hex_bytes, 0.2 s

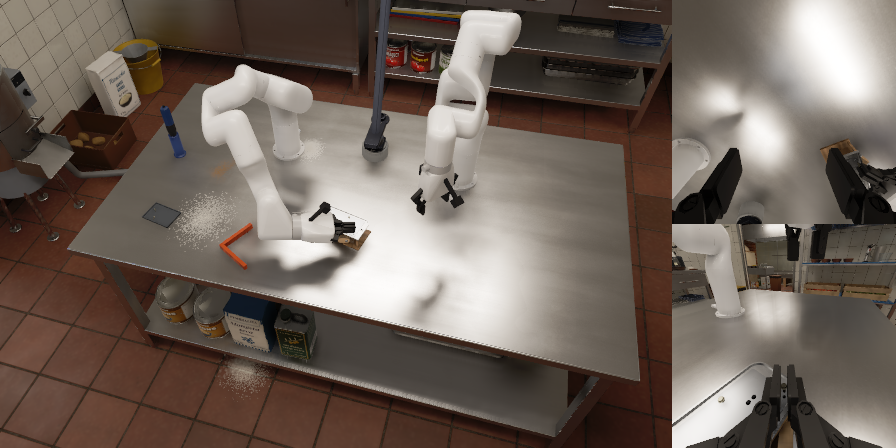R -20 1306 1111, 98 17 12, 12 0 -99, 6. L 237 1185 1096, 0 100 0, -83 0 -55, 84. Camera 2156, -3 76 65, 100 4 0

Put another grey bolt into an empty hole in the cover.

7DE7FB816800800800FEB8008008008008008000D2
